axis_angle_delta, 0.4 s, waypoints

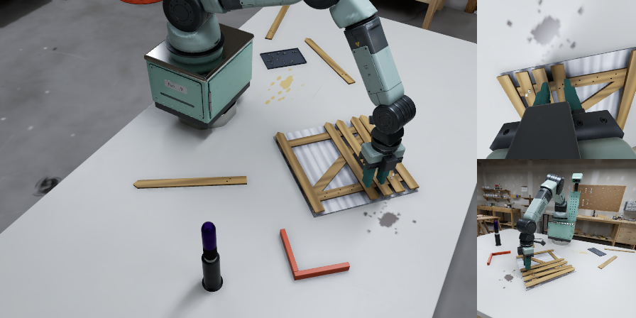R 569 -54 51, 1 -1 -100, -67 -74 0, 30. Camera 680 -920 958, -36 59 -72, 85 52 0

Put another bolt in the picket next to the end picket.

position: -3.0 9.9 1.3; rotation: -0.05 0.09 -0.99 3.0; gripper: 2.4
